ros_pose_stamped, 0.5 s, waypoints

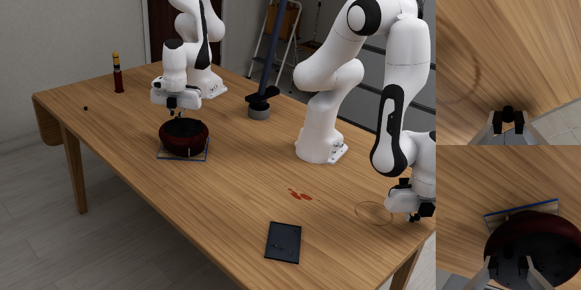R 415 -63 121, 1 2 -100, -53 85 1, 24. L 153 803 32, 0 1 -100, -81 59 1, 15. Camera 1236 1090 859, -57 -63 -53, -75 66 3
right_pose: {position: {x: 0.4154, y: -0.0630, z: 0.1209}, orientation: {x: -0.276, y: 0.961, z: 0.007, w: 0.006}}
right_gripper: {position: 0.0244}
left_pose: {position: {x: 0.1525, y: 0.8035, z: 0.0322}, orientation: {x: -0.452, y: 0.892, z: 0.004, w: 0.002}}
left_gripper: {position: 0.0151}

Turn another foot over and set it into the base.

right_pose: {position: {x: 0.4361, y: -0.0543, z: 0.1609}, orientation: {x: -0.050, y: 0.984, z: 0.169, w: 0.007}}
left_pose: {position: {x: 0.2396, y: 0.7668, z: 0.0722}, orientation: {x: -0.470, y: 0.881, z: -0.049, w: -0.024}}
left_gripper: {position: 0.0105}
